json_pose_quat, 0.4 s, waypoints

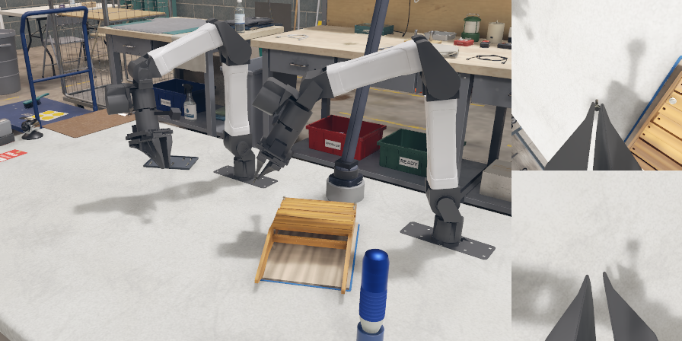R 331 -328 119, 19 32 -93, 98 -2 19, 14. L 266 -77 133, 36 -36 -86, -44 75 -50, 6. Camera 1151 657 618, -71 -59 -38, -64 77 -2
{"right": {"position": [0.331, -0.328, 0.119], "rotation": [0.049, -0.689, -0.699, -0.184], "gripper": 0.014}, "left": {"position": [0.266, -0.077, 0.133], "rotation": [0.127, -0.268, 0.926, -0.233], "gripper": 0.006}}

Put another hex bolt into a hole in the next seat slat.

{"right": {"position": [0.311, -0.413, 0.099], "rotation": [0.013, -0.783, -0.606, -0.143]}, "left": {"position": [0.259, -0.051, 0.122], "rotation": [0.060, -0.343, 0.929, -0.125], "gripper": 0.002}}
